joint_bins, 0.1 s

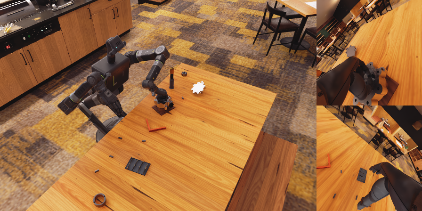R joints 132 74 -74 102 -89 102 -152, 430 -401 369, -1 0 -100, 100 0 -1, 96, tips 15 -12 123, 21 106 124, 4 106 125, -13 107 122, -28 104 102. L joints 122 12 -114 105 79 -96 137, 496 68 103, 3 4 -100, -67 -74 -6, 0, tips 17 -35 107, 19 -53 109, 7 -45 63, -10 -43 56, -22 -42 51. Torso joints 180. Base. Camera 1277 -1152 1383, -42 61 -67, 84 55 -2

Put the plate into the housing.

128 128 128 128 128 128 128 255 128 128 128 128 128 128 128 128 128 128 128 128 128 128 128 128 127 128 127 129 126 130 0 128 128 128 128 128 128 128 128 128 128 128 128 128 128 128 128 128 128 128
